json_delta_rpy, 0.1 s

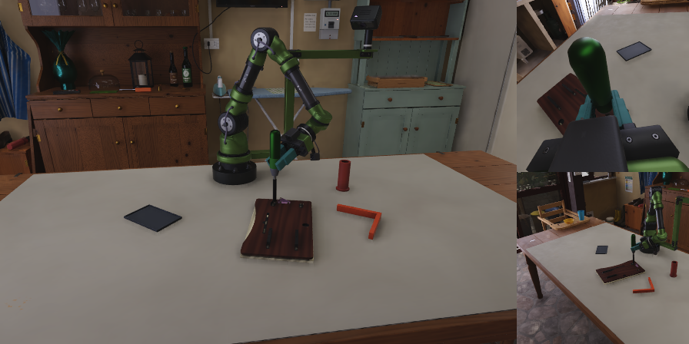R 284 103 152, 42 -76 -50, -87 -49 1, 32. Camera 1257 -93 507, -92 14 -36, 15 99 0

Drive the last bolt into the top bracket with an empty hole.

{"arm": {"position": {"x": -0.3, "y": -0.5, "z": 0.0}, "grip": 0.00}}
